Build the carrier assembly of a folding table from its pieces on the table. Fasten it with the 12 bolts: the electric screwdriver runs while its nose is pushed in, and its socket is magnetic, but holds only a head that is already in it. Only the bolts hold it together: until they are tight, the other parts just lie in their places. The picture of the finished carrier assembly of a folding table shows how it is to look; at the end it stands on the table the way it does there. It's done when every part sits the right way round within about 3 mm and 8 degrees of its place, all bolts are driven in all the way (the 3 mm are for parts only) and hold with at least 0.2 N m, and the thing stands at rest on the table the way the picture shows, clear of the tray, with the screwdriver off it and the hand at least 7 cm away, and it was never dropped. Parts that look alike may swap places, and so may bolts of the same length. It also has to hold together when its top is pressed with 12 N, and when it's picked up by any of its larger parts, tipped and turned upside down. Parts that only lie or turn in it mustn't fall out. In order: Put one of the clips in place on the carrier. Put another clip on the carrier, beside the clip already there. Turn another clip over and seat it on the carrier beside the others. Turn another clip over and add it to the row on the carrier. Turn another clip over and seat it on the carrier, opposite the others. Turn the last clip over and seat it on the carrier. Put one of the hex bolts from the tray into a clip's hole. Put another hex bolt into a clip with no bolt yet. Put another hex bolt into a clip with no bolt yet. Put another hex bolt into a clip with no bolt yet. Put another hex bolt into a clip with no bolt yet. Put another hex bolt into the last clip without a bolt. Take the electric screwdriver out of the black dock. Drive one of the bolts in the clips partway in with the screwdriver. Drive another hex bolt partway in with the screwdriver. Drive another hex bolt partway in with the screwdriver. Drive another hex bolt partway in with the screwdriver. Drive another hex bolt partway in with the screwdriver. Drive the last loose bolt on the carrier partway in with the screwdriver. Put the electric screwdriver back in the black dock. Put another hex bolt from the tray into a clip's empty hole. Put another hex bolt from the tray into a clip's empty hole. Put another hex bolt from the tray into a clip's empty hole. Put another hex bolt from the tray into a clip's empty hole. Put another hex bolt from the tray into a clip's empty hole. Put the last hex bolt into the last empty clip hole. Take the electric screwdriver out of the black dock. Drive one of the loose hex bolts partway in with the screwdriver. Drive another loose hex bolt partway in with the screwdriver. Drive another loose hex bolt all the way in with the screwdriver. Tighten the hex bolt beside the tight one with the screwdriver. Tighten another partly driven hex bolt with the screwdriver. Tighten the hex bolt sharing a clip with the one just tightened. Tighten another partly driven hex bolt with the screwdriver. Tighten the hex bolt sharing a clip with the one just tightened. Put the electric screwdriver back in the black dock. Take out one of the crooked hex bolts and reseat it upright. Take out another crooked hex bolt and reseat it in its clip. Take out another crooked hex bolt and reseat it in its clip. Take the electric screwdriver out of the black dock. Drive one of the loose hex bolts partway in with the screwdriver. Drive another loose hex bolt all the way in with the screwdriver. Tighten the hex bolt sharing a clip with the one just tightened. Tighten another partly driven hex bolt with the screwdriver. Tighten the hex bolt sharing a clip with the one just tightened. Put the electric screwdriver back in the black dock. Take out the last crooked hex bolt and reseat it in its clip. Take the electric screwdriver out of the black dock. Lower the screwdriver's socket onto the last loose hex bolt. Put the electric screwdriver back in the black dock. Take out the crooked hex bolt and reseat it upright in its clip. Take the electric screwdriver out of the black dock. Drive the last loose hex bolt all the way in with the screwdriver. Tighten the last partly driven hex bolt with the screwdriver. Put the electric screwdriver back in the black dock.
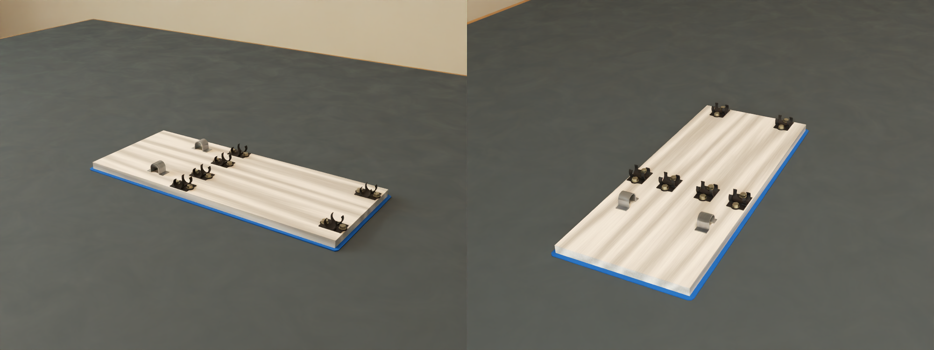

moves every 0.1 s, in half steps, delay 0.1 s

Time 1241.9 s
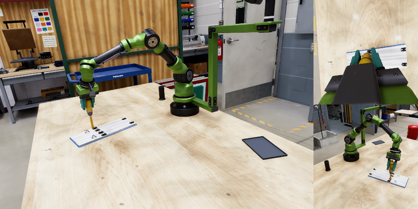C520 R403587504474592531576500565033e489511505

hold
hold
hold
hold
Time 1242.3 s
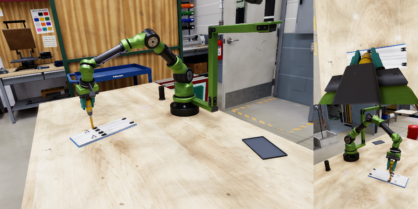C520 R403587504474592531576500565033e489511505

hold
hold
hold
hold
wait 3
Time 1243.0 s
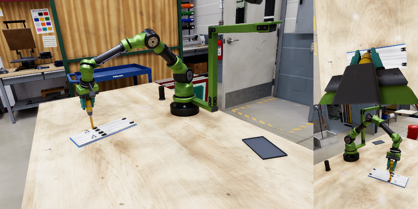C520 R403587504474592531576500565033e489511505

hold
hold
hold
hold
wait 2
